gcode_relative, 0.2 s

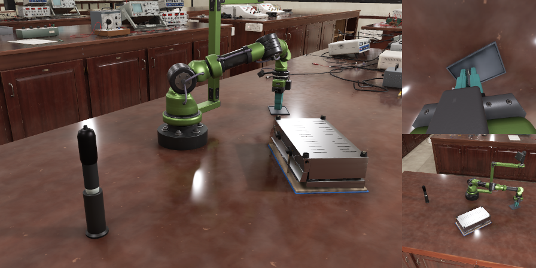R 86 529 16, 0 0 -100, 29 -96 0, 11. Camera 789 -906 479, -58 74 -35, 79 62 0

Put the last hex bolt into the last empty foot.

G91 G1 X-4.0 Y-1.7 Z0.7
